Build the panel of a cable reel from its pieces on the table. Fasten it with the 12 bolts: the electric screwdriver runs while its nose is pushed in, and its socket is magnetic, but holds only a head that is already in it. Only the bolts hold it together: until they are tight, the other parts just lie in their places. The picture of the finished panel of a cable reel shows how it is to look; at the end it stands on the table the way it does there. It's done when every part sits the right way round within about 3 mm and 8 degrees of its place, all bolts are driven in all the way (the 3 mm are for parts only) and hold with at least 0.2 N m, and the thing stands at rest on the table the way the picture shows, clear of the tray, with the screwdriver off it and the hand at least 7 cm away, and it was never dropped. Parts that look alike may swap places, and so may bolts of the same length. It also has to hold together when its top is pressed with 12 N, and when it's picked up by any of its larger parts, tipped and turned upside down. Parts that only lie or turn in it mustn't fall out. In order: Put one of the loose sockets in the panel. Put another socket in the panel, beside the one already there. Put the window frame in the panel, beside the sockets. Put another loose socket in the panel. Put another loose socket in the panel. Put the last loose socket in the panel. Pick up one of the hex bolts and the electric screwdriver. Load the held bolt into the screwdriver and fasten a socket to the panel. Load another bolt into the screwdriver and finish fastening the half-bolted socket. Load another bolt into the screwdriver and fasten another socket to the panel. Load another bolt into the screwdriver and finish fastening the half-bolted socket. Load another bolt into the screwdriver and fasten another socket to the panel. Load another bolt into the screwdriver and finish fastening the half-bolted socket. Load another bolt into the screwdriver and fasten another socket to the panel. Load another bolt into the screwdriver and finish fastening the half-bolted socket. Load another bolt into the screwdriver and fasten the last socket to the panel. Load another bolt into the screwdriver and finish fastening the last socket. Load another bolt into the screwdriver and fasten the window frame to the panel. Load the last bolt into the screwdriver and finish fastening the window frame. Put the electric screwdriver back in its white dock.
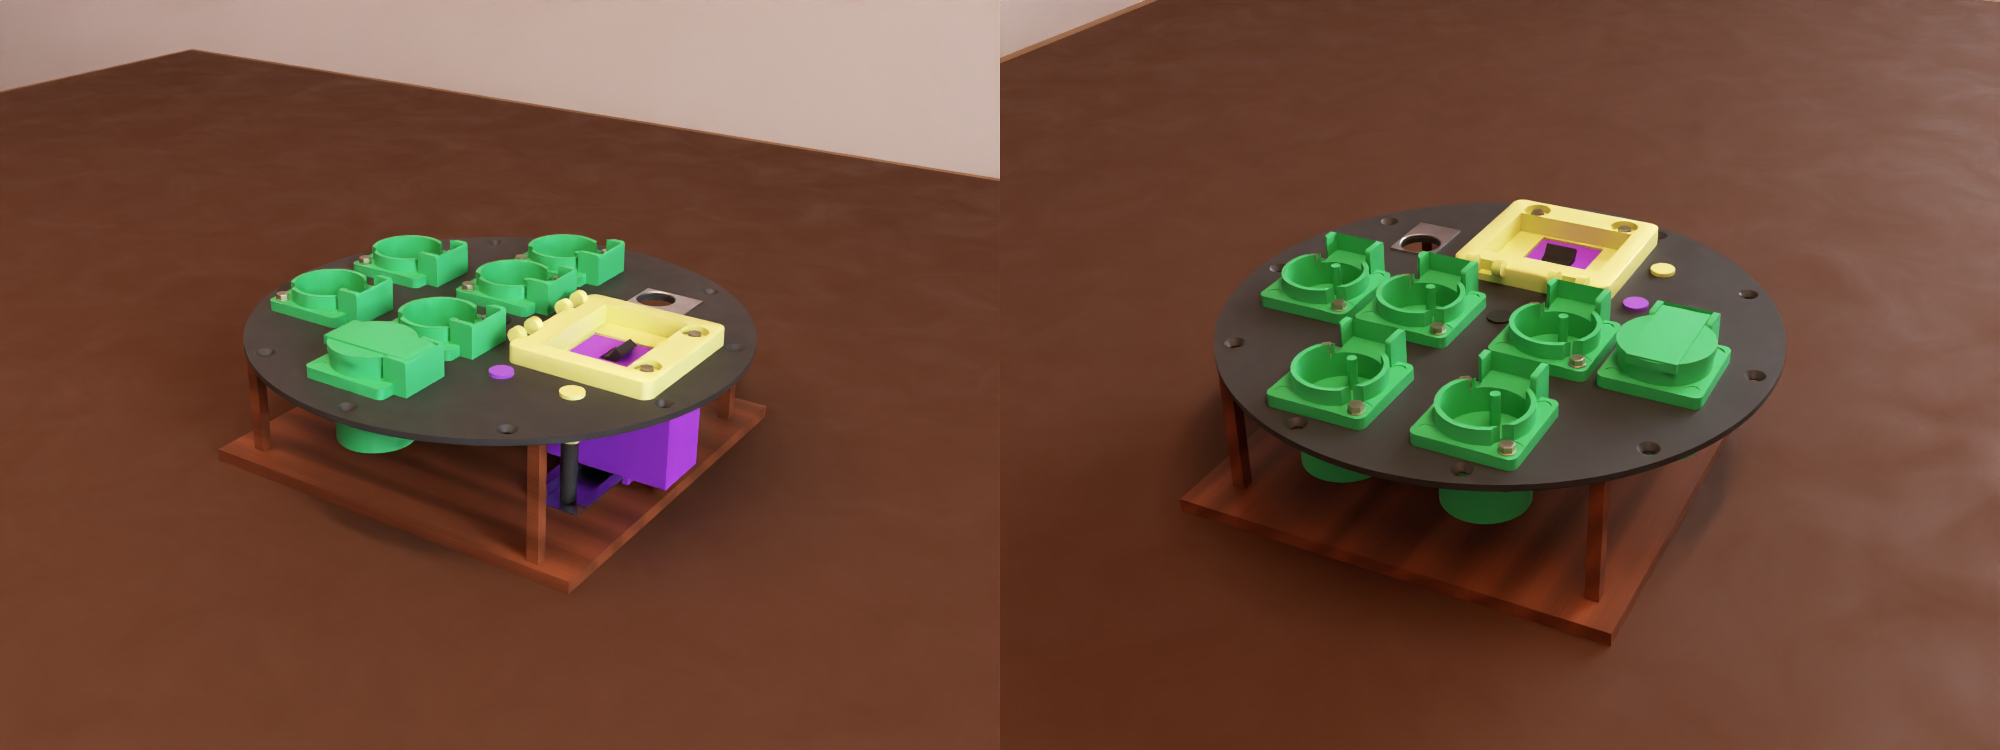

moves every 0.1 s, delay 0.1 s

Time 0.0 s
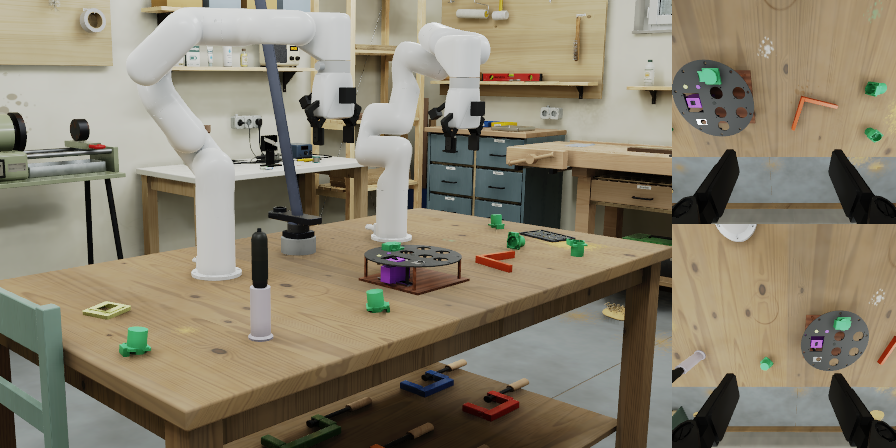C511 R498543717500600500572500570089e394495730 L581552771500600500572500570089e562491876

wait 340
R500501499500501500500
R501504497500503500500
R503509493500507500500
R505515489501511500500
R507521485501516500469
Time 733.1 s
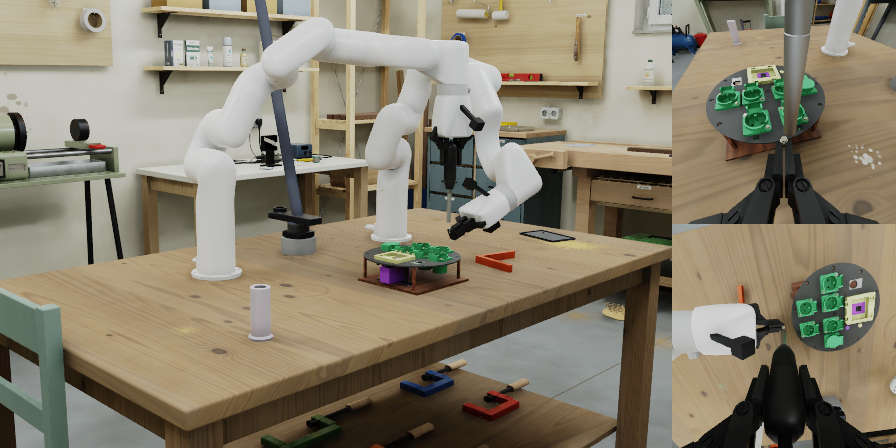C511 R572557756500600498416499445031e466501758 L576603757421543456451500587002e575497837

R502506498
R500505499
R500502500500498500500
R500500499500496500500 L500499500
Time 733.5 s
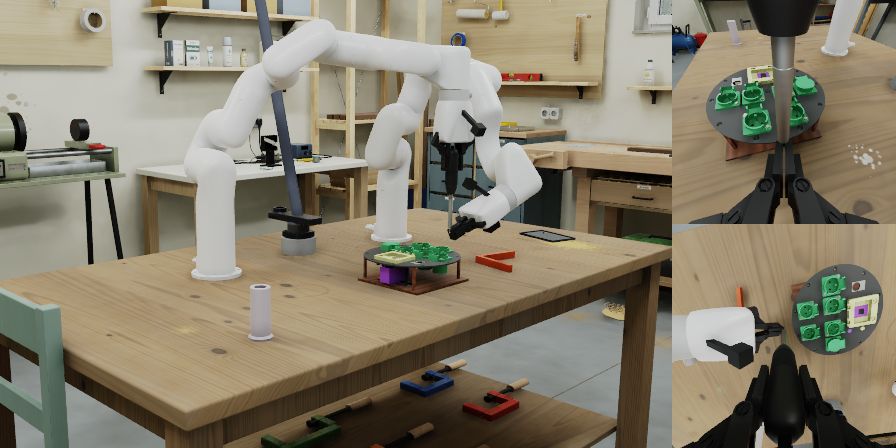C511 R573560755500600498416499445031e466501758 L576603757421544456451500587002e575497837

hold
R500499500500500500500
R500500500499504500500
R500500501499507500500
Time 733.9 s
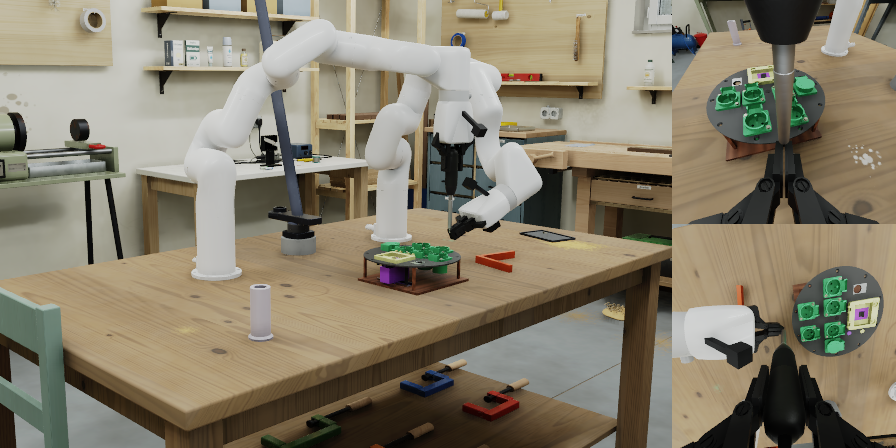C511 R573560755500600498418499443031e466501758 L576603757421544456451500587002e574497837

R500500501500507500500
R499500500500504500500
R499500500500500500500
R499500500500497500500
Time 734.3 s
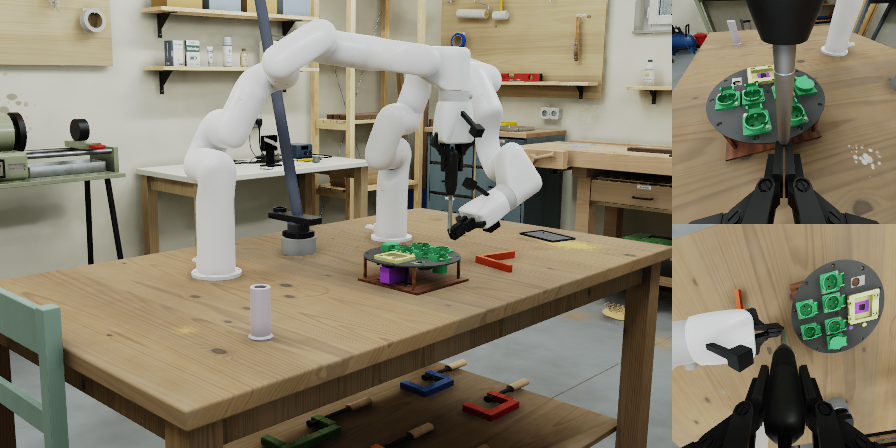C511 R573560755500600498413499450031e466501758 L576603757421544456451500587002e574497837

R500500499500496500500
R500501499
hold
hold
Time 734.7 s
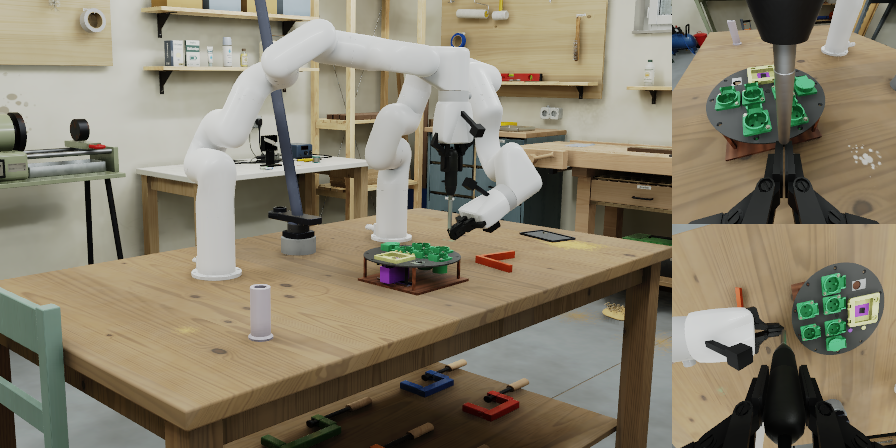C511 R573560755500600498416499446031e466501758 L576603757421544456451500587002e574497837

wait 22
L500499500500500500505
L500500500500500500503
hold
R500499501
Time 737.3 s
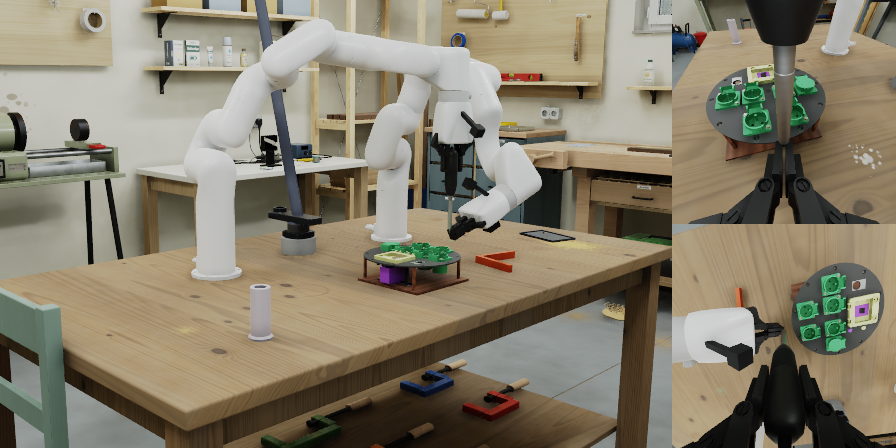C511 R573560755500600498416499447031e466501758 L576603757422544456451500587007e574497837

hold
hold
hold
hold
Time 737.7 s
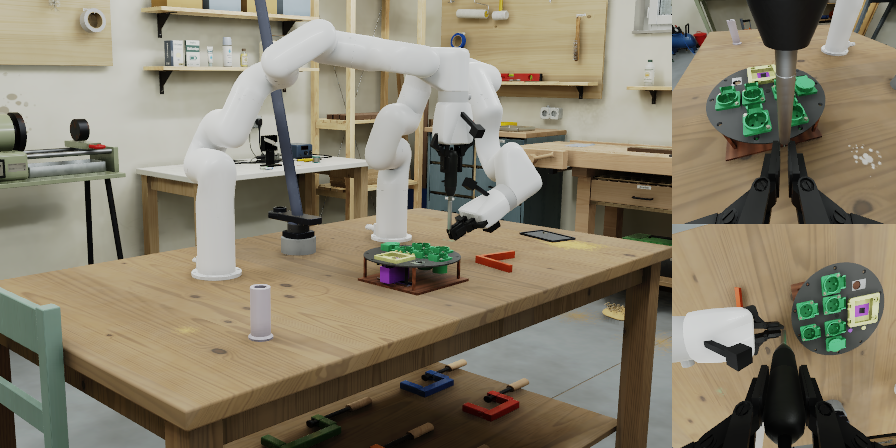C511 R573561755500600498416499446031e466501758 L576603757422544456451500587008e574497837

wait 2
R500498500 L501500501
R499497500 L502499501
R499496499 L504498502
R498495498 L507496504
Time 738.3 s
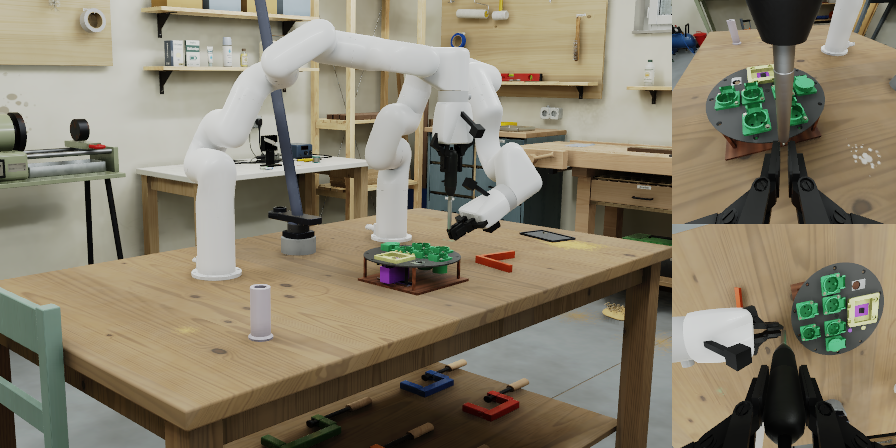C511 R572560755500600498416499446031e466501758 L576603757421544456451500587008e574497837

R496493496 L510495506500500499500
R492493492 L512494509502500496500
R488495488 L513494513504500492500
R483498482 L517494519507500487500
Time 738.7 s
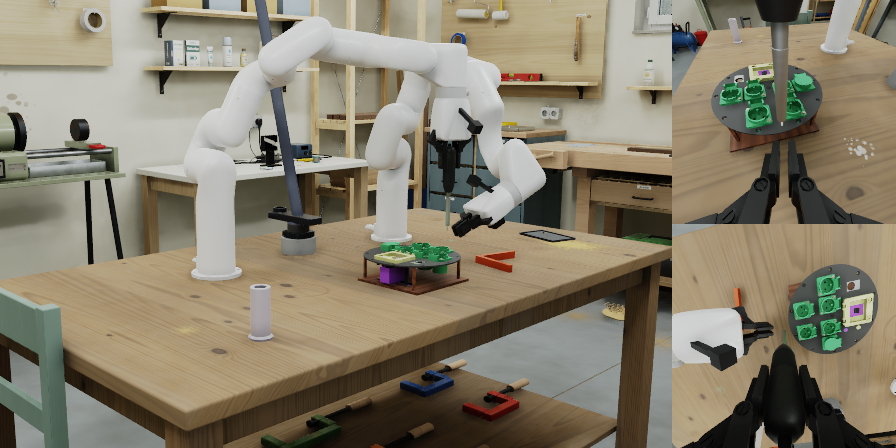C511 R570558753500600498416499446031e464499757 L580601760423546457451500587008e573496839

R478500477 L520496525510500483500
R475503472 L522496528512501480500
R474504471 L524497533513501478500
R473504469 L527498536513501477500
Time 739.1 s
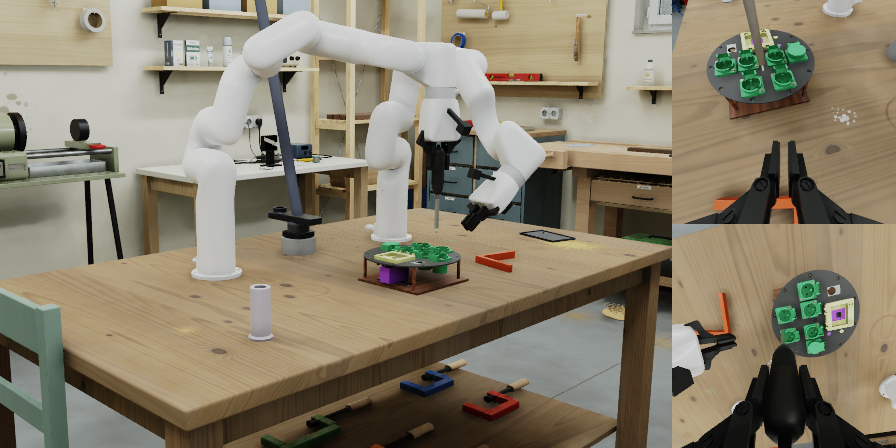C511 R562558744500600498416499447031e455494753 L588599770436568464451500587008e563491845

R473504469 L528499538512500478500
R473505469 L527500538512501480500
R472505469 L529500540512501480500
R473504469 L527501539511501482500
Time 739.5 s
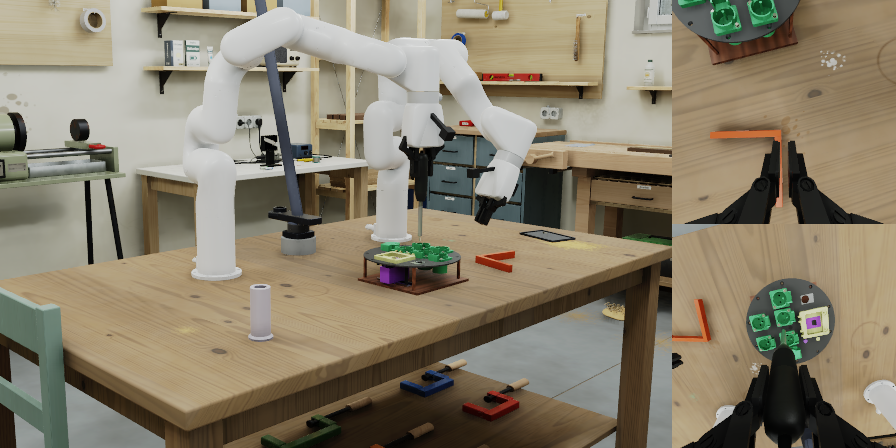C511 R550561731500600498416499446031e444489745 L600599786461590478452501588008e550487852

R473504471 L528501538509500483500
R476503474 L527502537508500485500
R480501477 L526503538508500487500
R485500483 L527503538507501488500
